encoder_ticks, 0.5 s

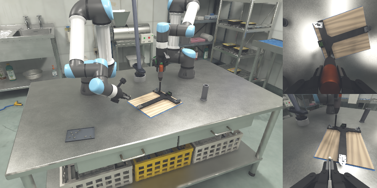R joints -14 11 124 91 55 31, 413 -229 95, -40 70 -59, 87 50 0, 2. L joints 40 -6 117 111 90 40, 299 47 207, 0 0 -100, 0 -100 0, 35. Camera 1451 -522 700, -82 31 -48, 35 94 0
1883,2170,3458,3080,2669,2399,2,2500,1979,3379,3312,3072,2501,35

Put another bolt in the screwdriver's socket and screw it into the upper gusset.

1884,2170,3458,3080,2669,2399,0,2499,1982,3393,3330,3071,2500,0
